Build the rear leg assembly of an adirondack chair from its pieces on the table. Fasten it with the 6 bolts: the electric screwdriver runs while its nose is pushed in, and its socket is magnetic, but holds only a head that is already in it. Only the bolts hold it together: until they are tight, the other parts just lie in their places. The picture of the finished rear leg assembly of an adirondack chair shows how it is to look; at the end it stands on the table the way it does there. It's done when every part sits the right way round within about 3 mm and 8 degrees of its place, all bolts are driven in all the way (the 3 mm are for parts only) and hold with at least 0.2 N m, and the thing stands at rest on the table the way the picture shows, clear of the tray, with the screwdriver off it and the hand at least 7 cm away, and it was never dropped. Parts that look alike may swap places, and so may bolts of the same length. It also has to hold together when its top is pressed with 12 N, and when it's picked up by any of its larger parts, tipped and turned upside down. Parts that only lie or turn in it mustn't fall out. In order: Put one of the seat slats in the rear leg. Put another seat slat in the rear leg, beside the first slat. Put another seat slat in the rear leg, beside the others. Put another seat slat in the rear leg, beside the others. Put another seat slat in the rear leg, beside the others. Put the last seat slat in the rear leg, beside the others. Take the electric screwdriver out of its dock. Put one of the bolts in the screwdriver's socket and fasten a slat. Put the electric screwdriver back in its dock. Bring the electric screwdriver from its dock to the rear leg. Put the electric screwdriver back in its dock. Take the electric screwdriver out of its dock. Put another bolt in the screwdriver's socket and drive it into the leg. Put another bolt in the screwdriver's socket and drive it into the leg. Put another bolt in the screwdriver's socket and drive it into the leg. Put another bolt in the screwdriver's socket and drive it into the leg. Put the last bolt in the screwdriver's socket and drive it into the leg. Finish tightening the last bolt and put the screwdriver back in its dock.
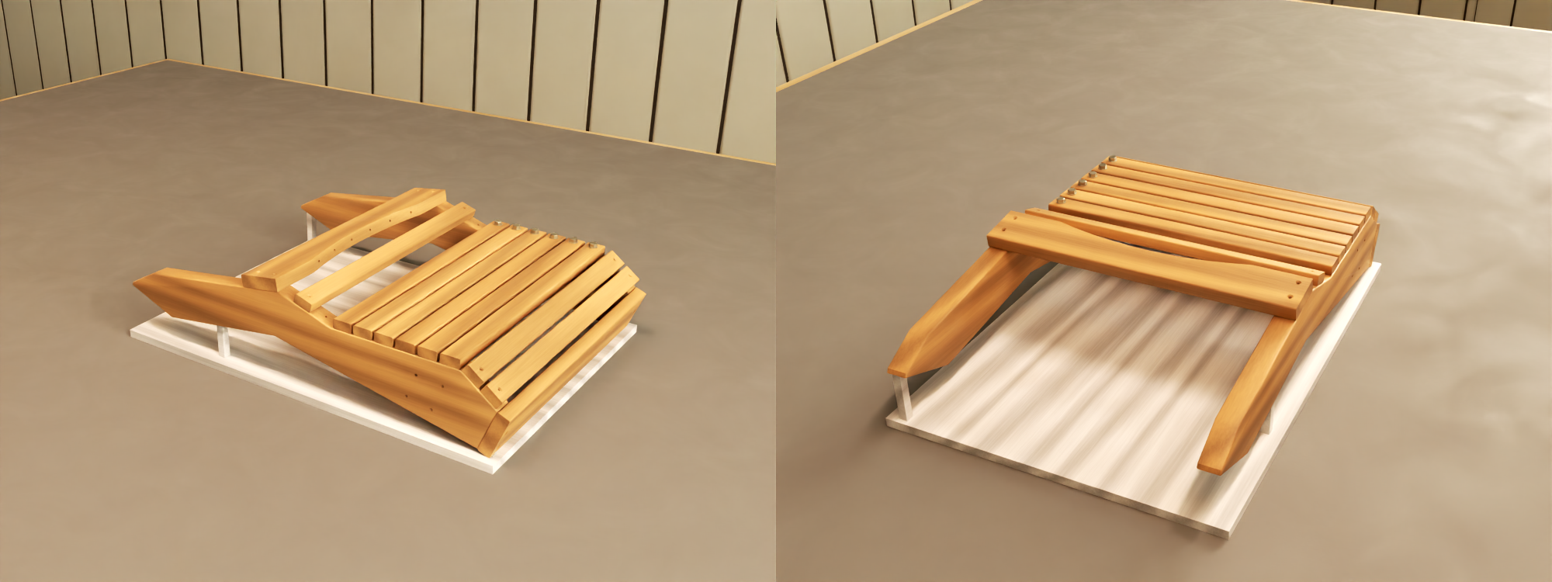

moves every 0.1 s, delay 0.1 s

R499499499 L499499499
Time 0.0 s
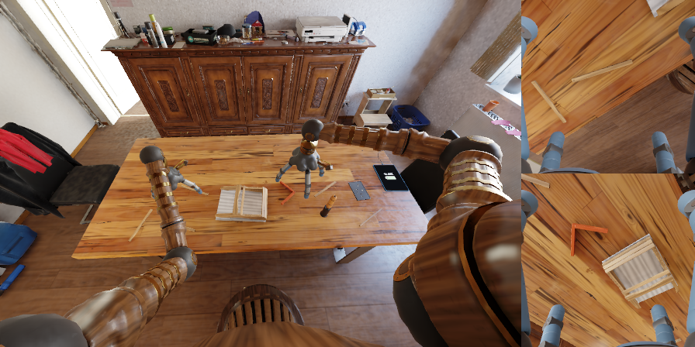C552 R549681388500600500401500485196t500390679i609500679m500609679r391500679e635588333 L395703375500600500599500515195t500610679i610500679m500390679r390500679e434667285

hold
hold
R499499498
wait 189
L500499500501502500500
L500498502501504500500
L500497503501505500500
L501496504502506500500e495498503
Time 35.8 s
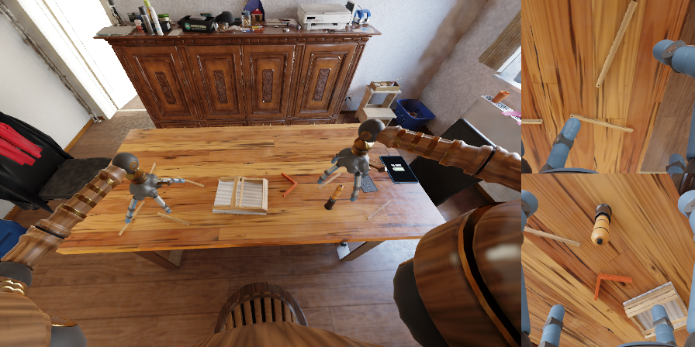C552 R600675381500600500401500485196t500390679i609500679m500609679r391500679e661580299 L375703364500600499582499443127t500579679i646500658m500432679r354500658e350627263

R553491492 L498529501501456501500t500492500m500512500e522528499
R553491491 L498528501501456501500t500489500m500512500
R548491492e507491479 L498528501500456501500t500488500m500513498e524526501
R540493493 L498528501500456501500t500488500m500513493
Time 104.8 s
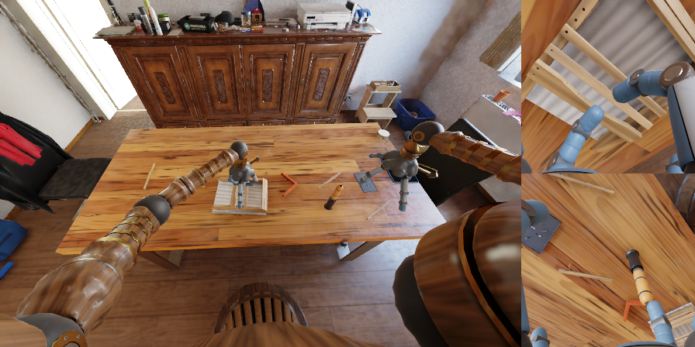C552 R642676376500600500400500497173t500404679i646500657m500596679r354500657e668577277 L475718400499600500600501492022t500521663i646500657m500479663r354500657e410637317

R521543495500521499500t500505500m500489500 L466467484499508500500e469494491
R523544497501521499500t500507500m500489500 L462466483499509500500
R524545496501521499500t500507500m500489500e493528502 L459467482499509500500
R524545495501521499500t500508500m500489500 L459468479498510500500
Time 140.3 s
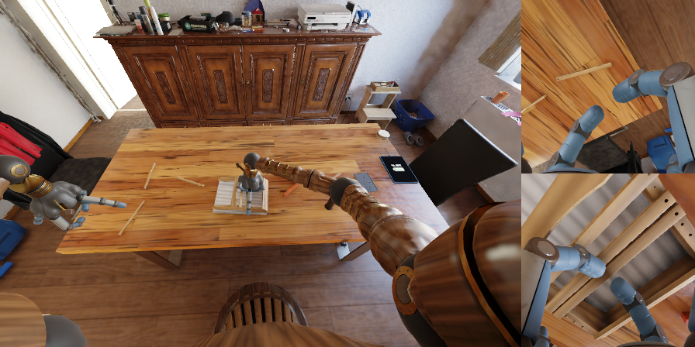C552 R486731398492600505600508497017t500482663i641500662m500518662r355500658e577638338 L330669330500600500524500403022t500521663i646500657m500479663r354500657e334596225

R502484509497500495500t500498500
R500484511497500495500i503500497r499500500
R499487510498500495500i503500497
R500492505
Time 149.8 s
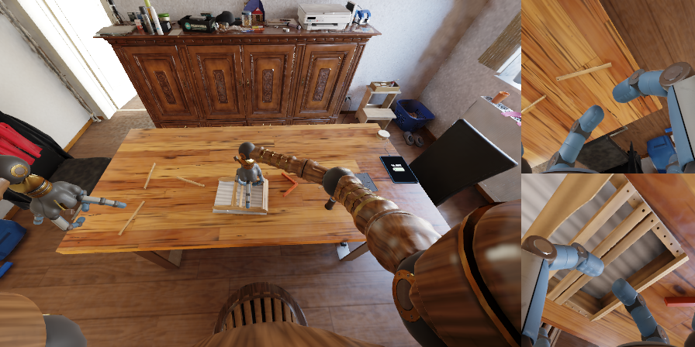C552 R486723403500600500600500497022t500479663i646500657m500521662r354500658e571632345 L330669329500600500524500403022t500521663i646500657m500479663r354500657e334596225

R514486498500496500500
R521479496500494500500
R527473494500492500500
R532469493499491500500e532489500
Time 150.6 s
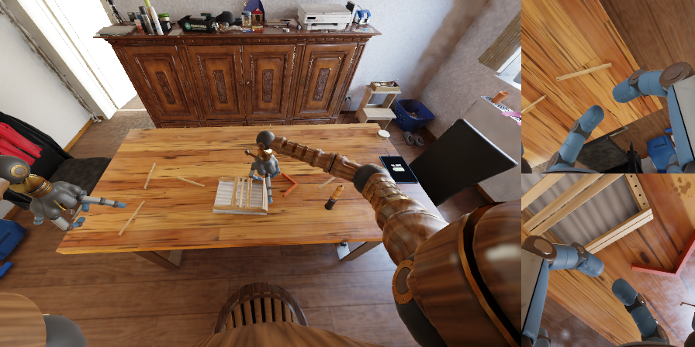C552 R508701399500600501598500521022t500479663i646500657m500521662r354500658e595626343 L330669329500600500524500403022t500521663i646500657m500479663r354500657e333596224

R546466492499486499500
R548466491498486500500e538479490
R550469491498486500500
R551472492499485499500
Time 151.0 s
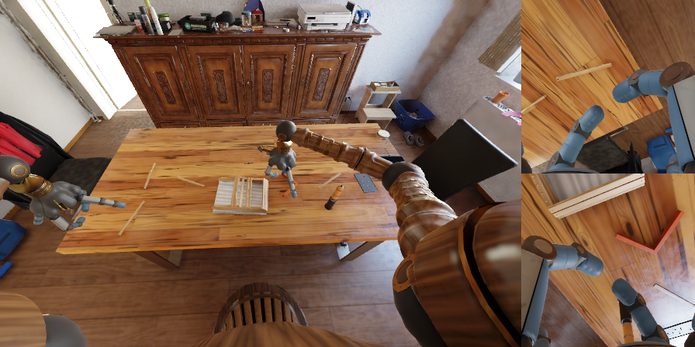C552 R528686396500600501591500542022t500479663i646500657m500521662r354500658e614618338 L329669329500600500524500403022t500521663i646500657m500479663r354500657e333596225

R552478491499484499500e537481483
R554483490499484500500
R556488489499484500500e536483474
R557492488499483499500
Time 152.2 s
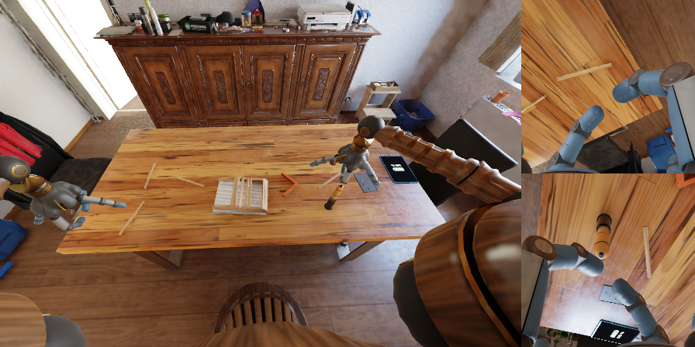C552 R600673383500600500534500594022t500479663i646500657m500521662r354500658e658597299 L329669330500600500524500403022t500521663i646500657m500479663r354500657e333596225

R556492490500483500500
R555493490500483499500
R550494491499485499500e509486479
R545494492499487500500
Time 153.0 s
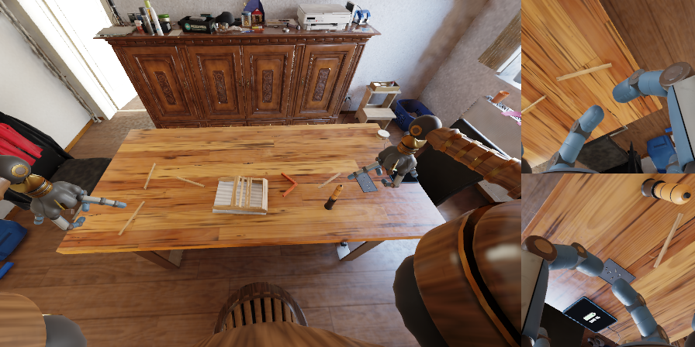C552 R638669377500600500494500600022t500479663i646500657m500521662r354500658e667588278 L329669330500600500524500403022t500521663i646500657m500479663r354500657e332596226

hold
hold
hold
hold
B506504499
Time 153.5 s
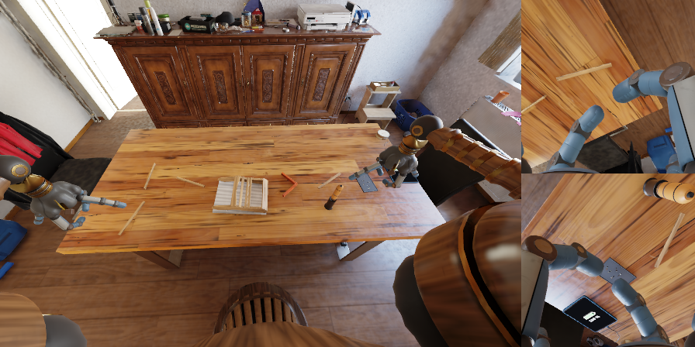C552 R638669377500600500493500600022t500479663i646500657m500521662r354500658e667587278 L329669330500600500524500403022t500521663i646500657m500479663r354500657e333596225

B515509496
B524515494
B532521492
B539525490
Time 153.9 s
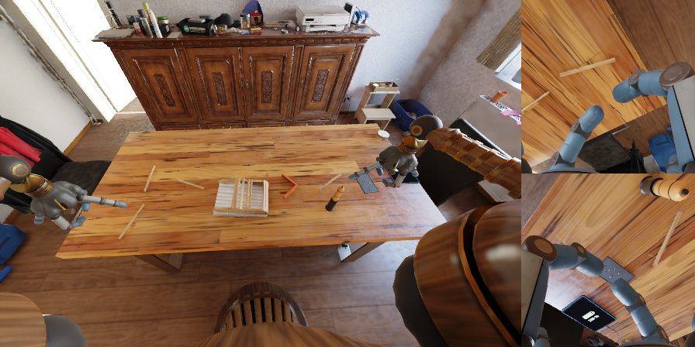C552 R637669378500600500493500600022t500479663i646500657m500521662r354500658e666588280 L328668331499600501524501403022t500521663i646500657m500479663r354500657e331596228

B544528489
R500499499 B547530489
B549531488
B548531487
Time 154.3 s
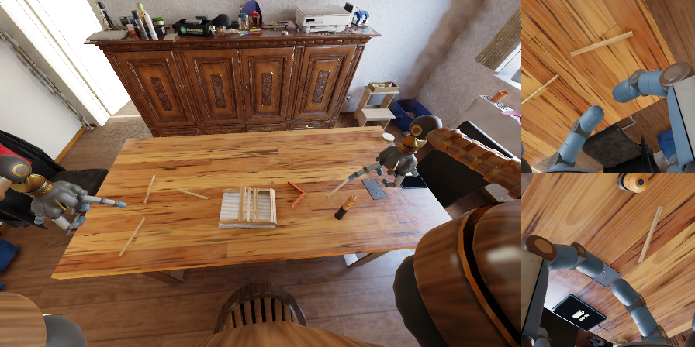C552 R638669377500600500494500600022t500479663i646500657m500521662r354500658e666587280 L329669330500600500524500403022t500521663i646500657m500479663r354500657e331596229

B546529488
B542526489
B536523491
B528519493
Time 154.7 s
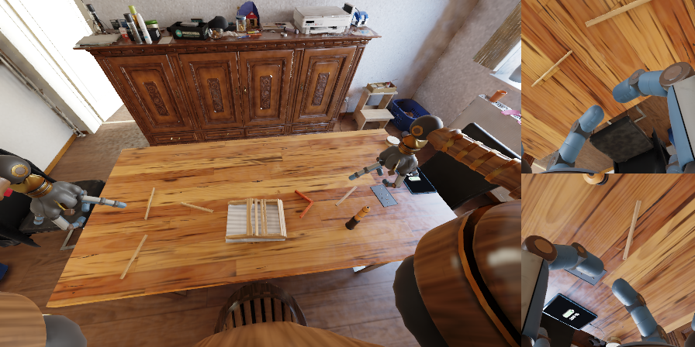C552 R638669377501600500494500600022t500479663i646500657m500521662r354500658e668587277 L329669330500600500524500403022t500521663i646500657m500479663r354500657e333596225

B520513495
B511507497
hold
hold
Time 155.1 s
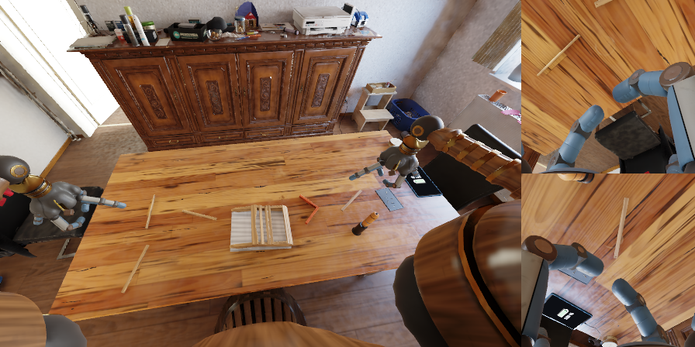C553 R639668376501600500494500600022t500479663i646500657m500521662r354500658e669587276 L330669329500600500524500403022t500521663i646500657m500479663r354500657e334596224

hold
hold
hold
hold
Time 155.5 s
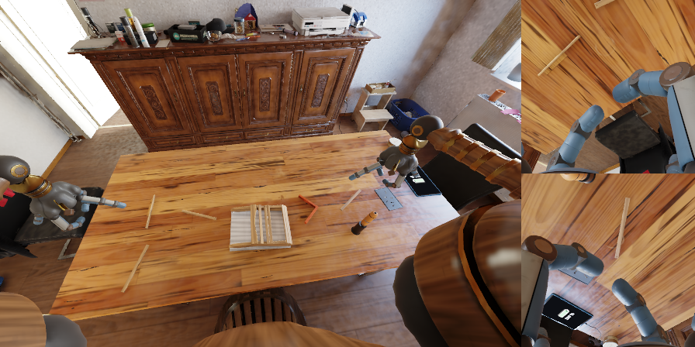C552 R638669377500600500494500600022t500479663i646500657m500521662r354500658e667587278 L329668330500600501524501403022t500521663i646500657m500479663r354500657e332596226

hold
hold
hold
hold
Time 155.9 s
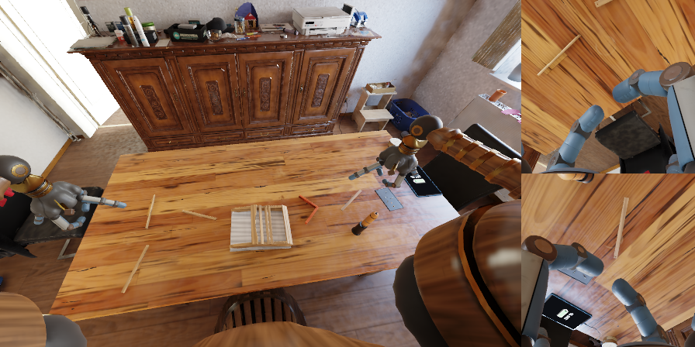C552 R638669377501600500494500600022t500479663i646500657m500521662r354500658e667587277 L329669330500600500524500403022t500521663i646500657m500479663r354500657e333596225

hold
hold
hold
hold
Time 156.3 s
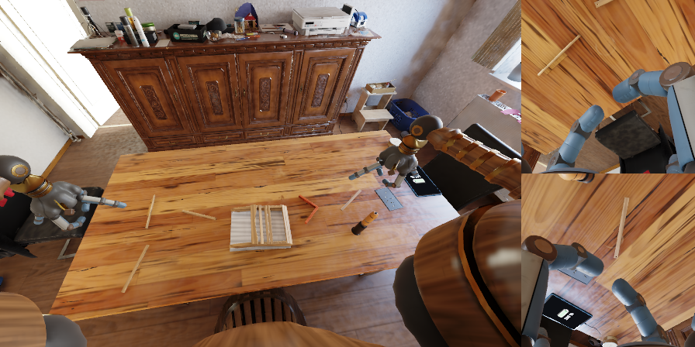C552 R638669377500600500494500600022t500479663i646500657m500521662r354500658e667587278 L329669330500600500524500403022t500521663i646500657m500479663r354500657e333596225

hold
hold
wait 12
R500500499500501500500
R500500501500505500500
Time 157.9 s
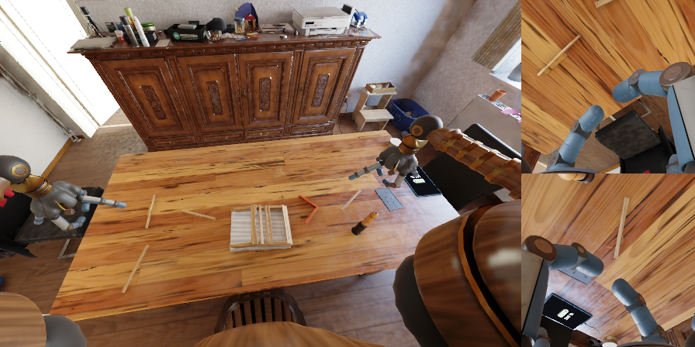C552 R638669377500600500494500600022t500479663i646500657m500521662r354500658e667587278 L329669330500600500524500403022t500521663i646500657m500479663r354500657e333596225

R500501503500512500500
R501502506500520500500
R501503508500528500500
R501504511501535500500e495509511
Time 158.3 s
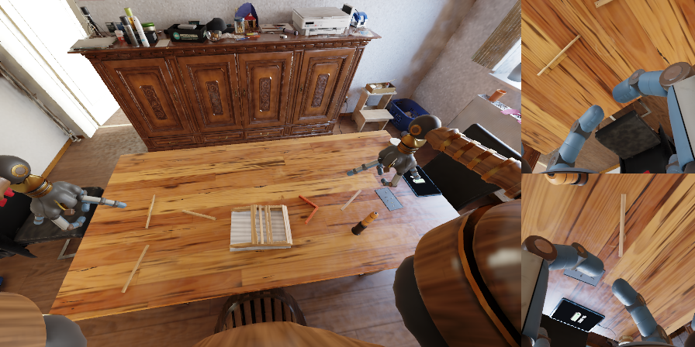C552 R638669379500600499512500599022t500479663i646500657m500521662r354500658e667589279 L329669330500600500524500403022t500521663i646500657m500479663r354500657e333596225

R502505513501540499500
R502505514500542500500e494511514
R502505513500543500500
R502504513501543499500
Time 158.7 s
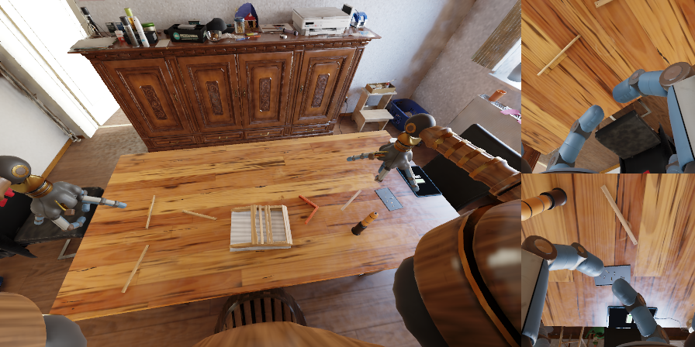C552 R639672385500600500566500575022t500479663i646500657m500521662r354500658e664594284 L329669330500600500524500403022t500521663i646500657m500479663r354500657e333596225

R502505513501543499500e492511512
R503505513501543500500
R502506513501542500500e492511514
R502506514500542499500
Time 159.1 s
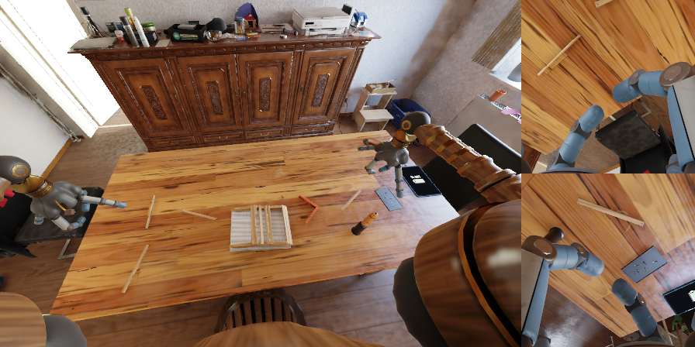C552 R640675391500600500598500518022t500479663i646500657m500521662r354500658e661600289 L329669330500600500524500403022t500521663i646500657m500479663r354500657e333596225

R502505514500542499500
R501507513501541500500e490512513
R501510512501538500500
R501517509501531499500
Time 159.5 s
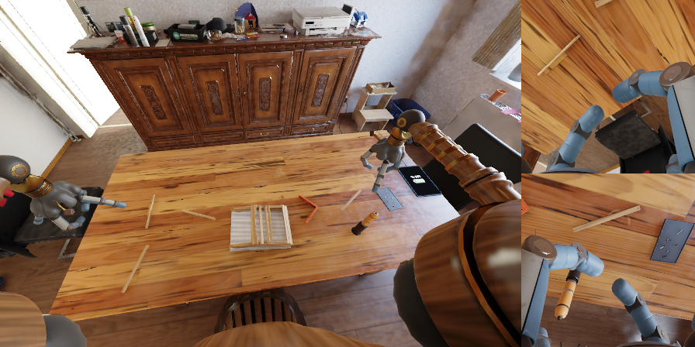C552 R640677397500600499589500455022t500479663i646500657m500521662r354500658e657605295 L329669330500600500524500403022t500521663i646500657m500479663r354500657e333596225

R500525506501523499500e490516508
R500534503501514499500
R500541501500507500500e489518504
R500546500
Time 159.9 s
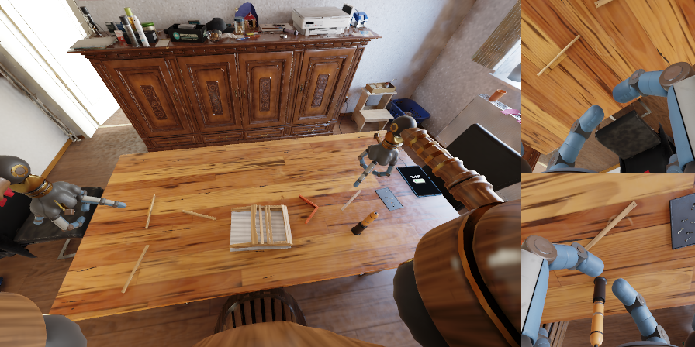C552 R641691401501600500565499424022t500479663i646500657m500521662r354500658e651614298 L329669330500600500524500403022t500521663i646500657m500479663r354500657e333596225

R500547500
R500548499e487519504
R500548499
R501547499e485517506
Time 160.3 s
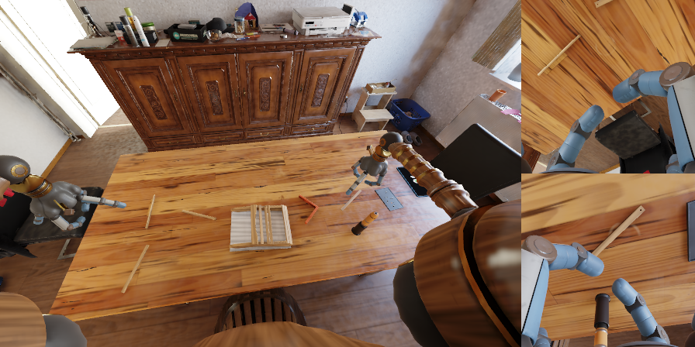C552 R641709401500600499564499424022t500479663i646500657m500521662r354500658e647621300 L329668330500600500524500403022t500521663i646500657m500479663r354500657e333596225

R501546499
R500541499
R500534498e487512506
R500524499
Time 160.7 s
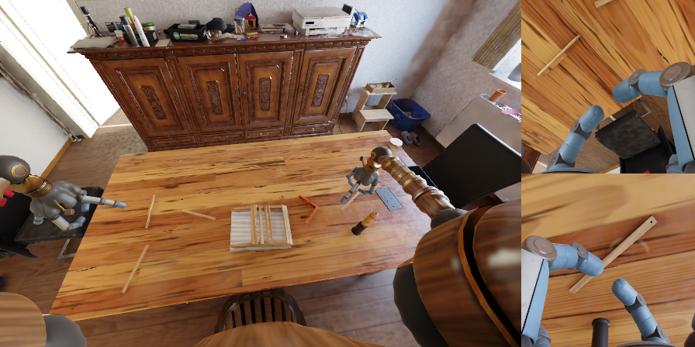C552 R641730402500600499565499424022t500479663i646500657m500521662r354500658e640628303 L329669330500600500524500403022t500521663i646500657m500479663r354500657e333596225

R500514499
R500506499
R500501499
hold
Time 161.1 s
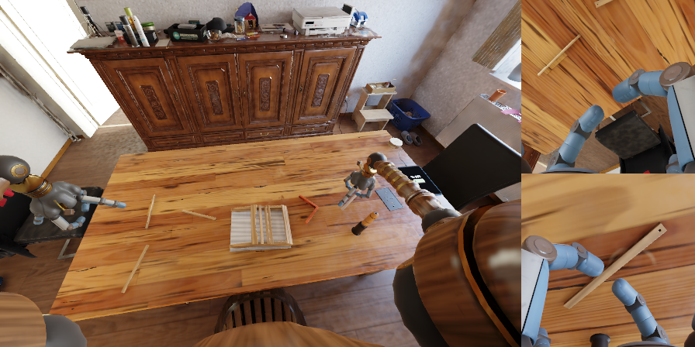C552 R641737401500600499565499424022t500479663i646500657m500521662r354500658e637631304 L329669330500600500524500403022t500521663i646500657m500479663r354500657e333596225

hold
hold
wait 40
R500501497
R499504495
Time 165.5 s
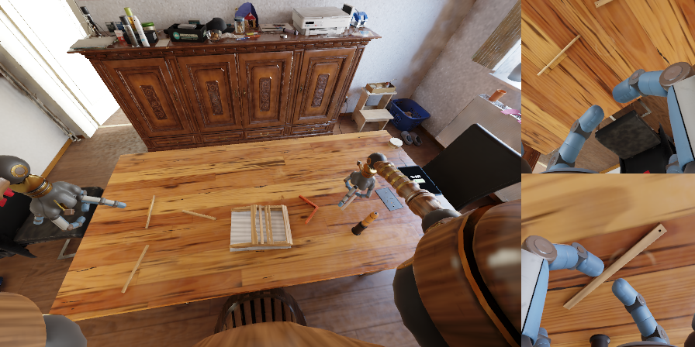C552 R641738401500600500565499424022t500479663i646500657m500521662r354500658e637631303 L329669330500600500524500403022t500521663i646500657m500479663r354500657e333596225

R499508491
R499512487
R498514486501499500500
R498513487e499505494
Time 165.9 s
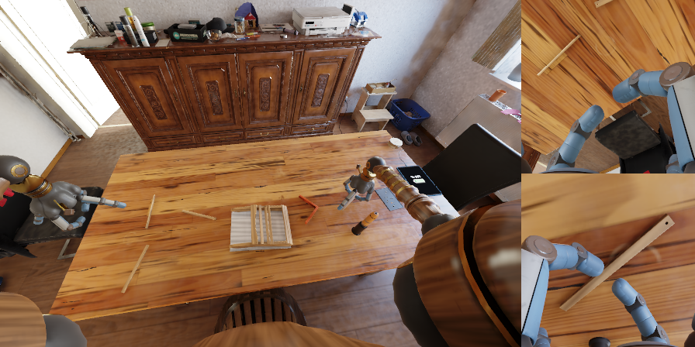C552 R640742397501600500565499424022t500479663i646500657m500521662r354500658e637633301 L329669330500600500524500403022t500521663i646500657m500479663r354500657e333596225

R499511491
R500509496
R499507498
R500503499
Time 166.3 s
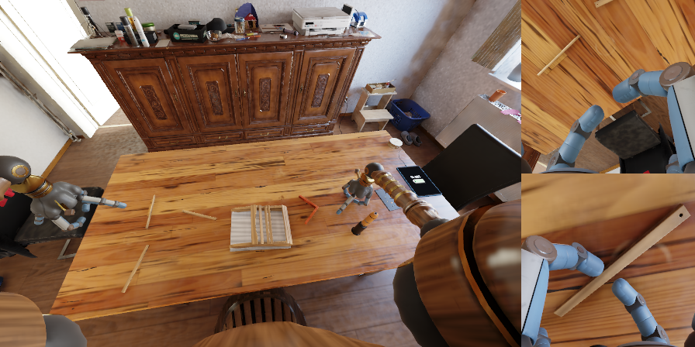C552 R640747395500600500566500425022t500479663i646500657m500521662r354500658e636636298 L329669330500600500524500403022t500521663i646500657m500479663r354500657e333596225

R501501499
hold
hold
Rt500503500m500497500
Rt500505500m500496500
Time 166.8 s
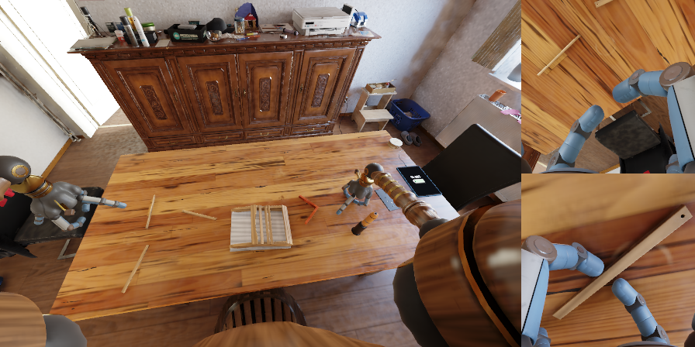C552 R640748395500600500566500425022t500479663i646500657m500521662r354500658e636636299 L329669330500600500524500403022t500521663i646500657m500479663r354500657e333596225

Rt500505500m500496500
Rt500505500m500495500
Rt500504500m500495500
Rt500501499i499500501m500499499
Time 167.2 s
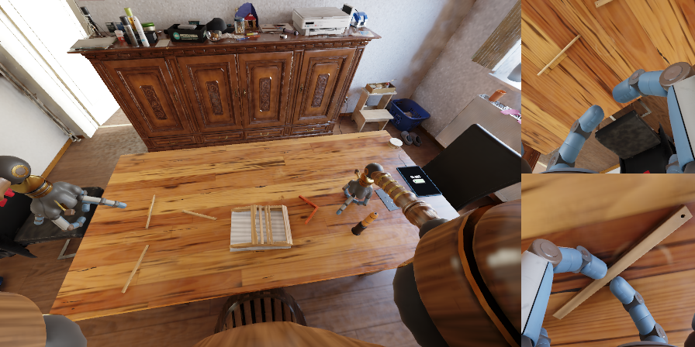C552 R640748395500600500566500425012t500485663i646500657m500516663r354500658e636636299 L329669330500600500524500403022t500521663i646500657m500479663r354500657e333596225

Rt500503498i495500504m500496497r503500502
Ri493500506r507500506
Ri492500506r508500506
Ri492500506m500496497r508500506
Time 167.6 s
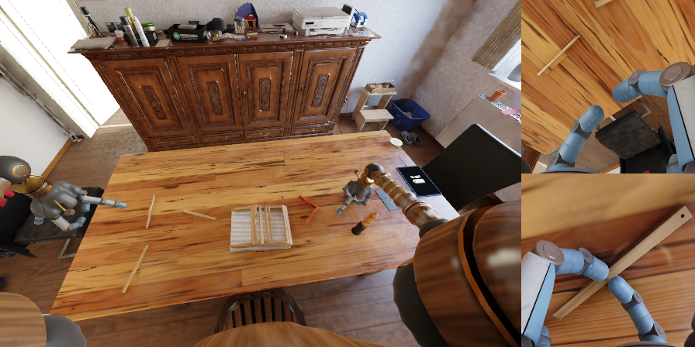C552 R640748395501600500566500425008t500487662i642500661m500514662r357500660e636636299 L329669330500600500524500403022t500521663i646500657m500479663r354500657e333596225

R500500499i492500506r508500506
Ri492500505r508500505
R500499499i492500505r508500505
R500497499i492500505r508500505
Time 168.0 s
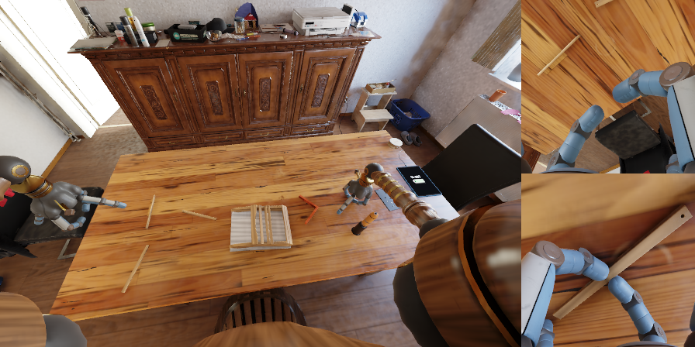C552 R640748395500600500566500425008t500487662i632500668m500514662r366500667e636636299 L329669330500600500524500403022t500521663i646500657m500479663r354500657e333596225

R501495499i492500505r508500505
R501492499t500503498i493500504m500496498r508500505
R501490499i494500503r507500504
R500493499
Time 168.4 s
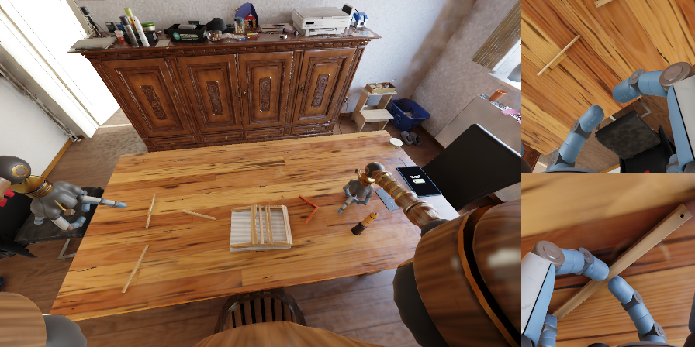C552 R640746394501600500566500424008t500487662i625500672m500514662r374500672e637636298 L329669330500600500524500403022t500521663i646500657m500479663r354500657e333596225

hold
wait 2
Rm500495497
hold
hold
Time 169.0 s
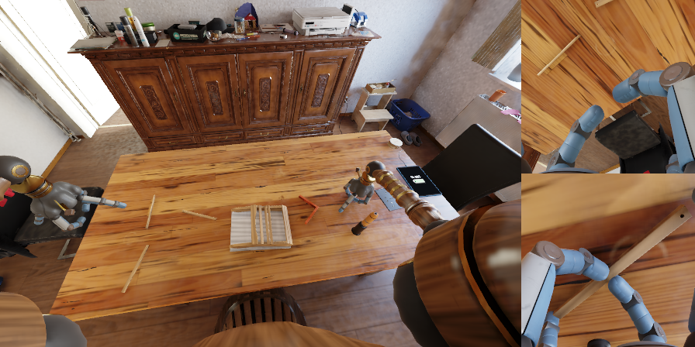C552 R640744394501600500566500425007t500487662i621500674m500514662r378500674e637635297 L329669330500600500524500403022t500521663i646500657m500479663r354500657e333596225

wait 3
R499497498
R496493497500499500500
R492485496500498500500e507495497
R487476495500497500500
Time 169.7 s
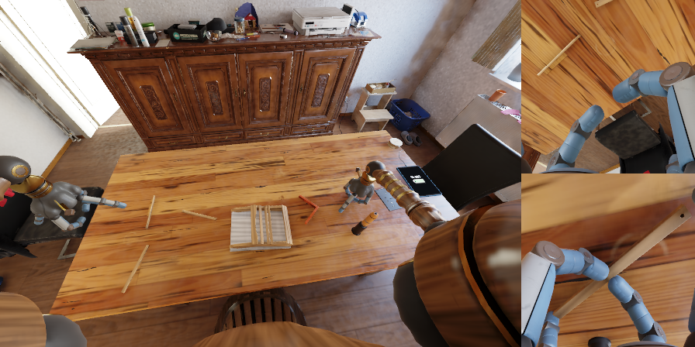C552 R639743394501600500566500425007t500487663i621500674m500514662r378500674e638635296 L329669330500600500524500403022t500521663i646500657m500479663r354500657e333596225

R482468493500496501500
R477463490500495501500e512492489
R473463489500494501500
R470467489500493501500
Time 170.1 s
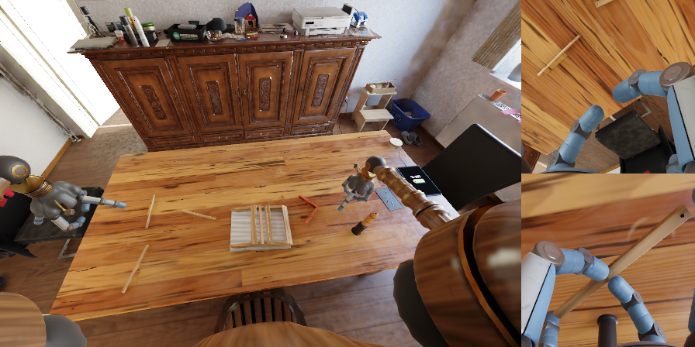C552 R631730391501600501570500429007t500487663i621500674m500514662r378500674e643632290 L329669330500600500524500403022t500521663i646500657m500479663r354500657e333596225

R465474487499493502500e505496495
R460483485499492502500
R456490483500491501500e499502497
R453495482500490501500
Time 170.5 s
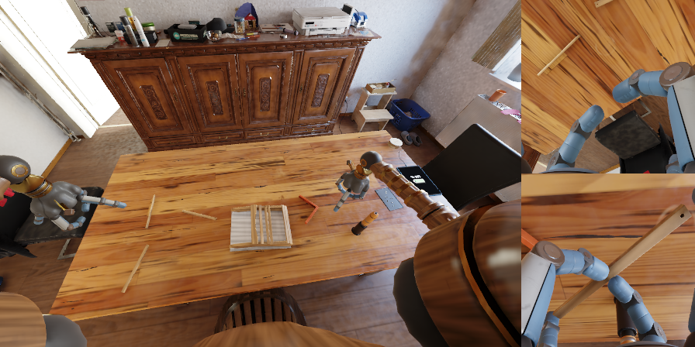C552 R616718386499600502578501437007t500487663i621500674m500514662r378500674e646631286 L329669330500600500524500403022t500521663i646500657m500479663r354500657e333596225

R453498482500490502500e495506501
R453501482500490502500
R455501483500490502500e494507503
R454500482500489502500
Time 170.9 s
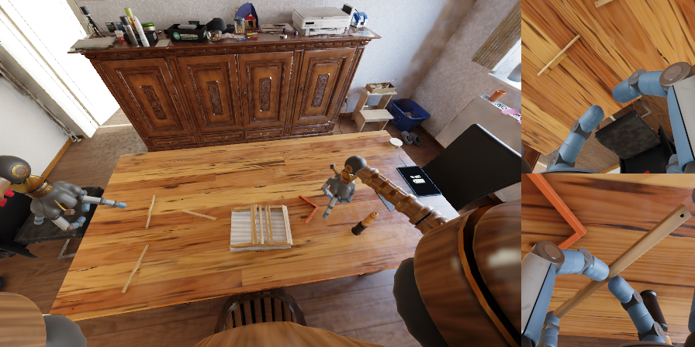C552 R595717378498600502587503450007t500487663i621500674m500514662r378500674e645634284 L329669330500600500524500403022t500521663i646500657m500479663r354500657e333596225

R453499481501489501500e492507506
R453499482501490501500
R454500483501490501500e490507511
R453501483501490501500
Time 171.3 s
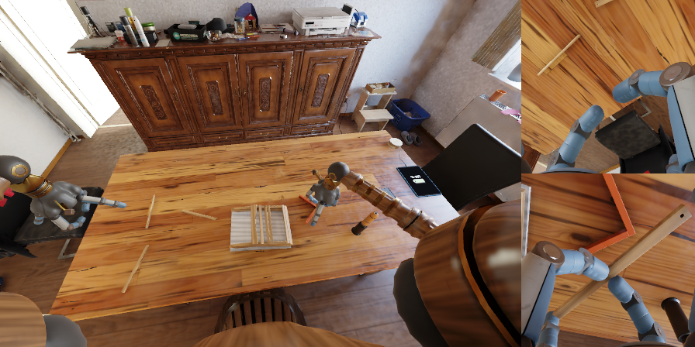C552 R574717370496600503593505465007t500487663i621500674m500514662r378500674e641637286 L329669330500600500524500403022t500521663i646500657m500479663r354500657e333596225

R452500482500490502500e487508514
R453499482500490502500
R454500482501490501500
R453502482501490501500e482509517
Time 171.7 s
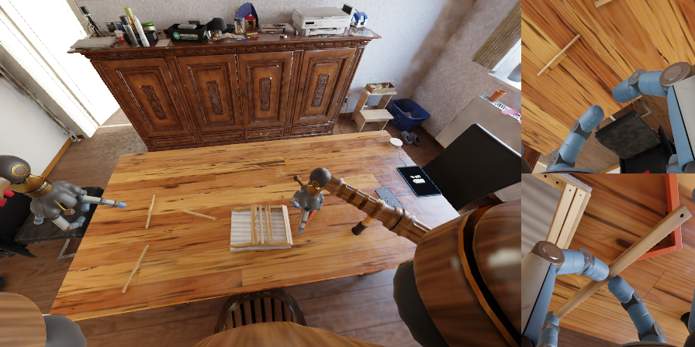C552 R553717363494600504598506480007t500487663i621500674m500514662r378500674e636640292 L329669330500600500524500403022t500521663i646500657m500479663r354500657e333596225

R454503482501490501500
R456504482502490501500
R459506483502491502500e473522502
R465507485501492501500e472523498
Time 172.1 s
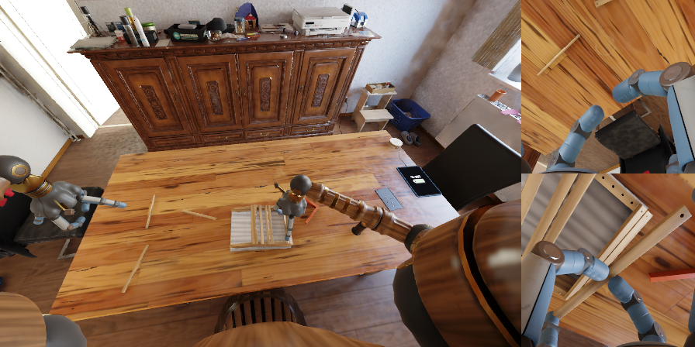C552 R532718355493600505600507495007t500487663i621500674m500514662r378500674e627645298 L329669330500600500524500403022t500521663i646500657m500479663r354500657e333596225

R472506488501493501500
R481505492501496501500
R490503495500498501500
R497501497
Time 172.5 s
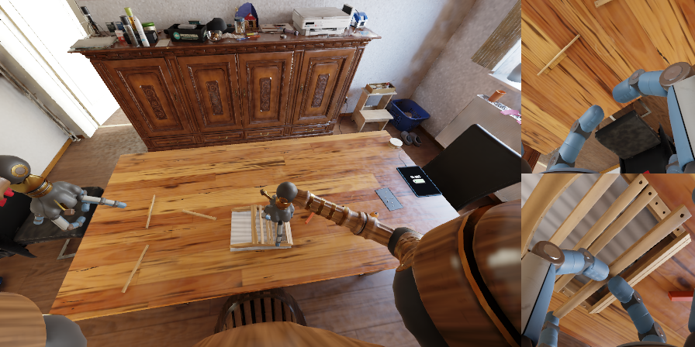C552 R519721350491599505600508505007t500487663i621500674m500514662r378500674e618652298 L329669330500600500524500403022t500521663i646500657m500479663r354500657e333596225

hold
R501499499501500500500
hold
hold
